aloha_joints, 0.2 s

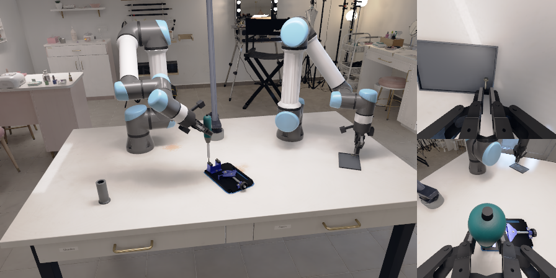R joints 4 -4 120 94 45 -120, 382 -90 220, -32 68 -66, 91 42 0, 35. L joints -61 0 141 141 90 7, 342 658 43, 0 0 -100, -93 37 0, 10. Camera 1625 -211 785, -89 9 -44, 12 99 -3
[-1.070, -0.007, 2.469, 2.459, 1.573, 0.126, 0.12, 0.078, -0.078, 2.099, 1.632, 0.788, -2.086, 0.41]

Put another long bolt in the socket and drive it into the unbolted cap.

[-1.070, -0.007, 2.469, 2.459, 1.573, 0.126, 0.12, 0.078, -0.076, 2.103, 1.638, 0.787, -2.087, 0.29]
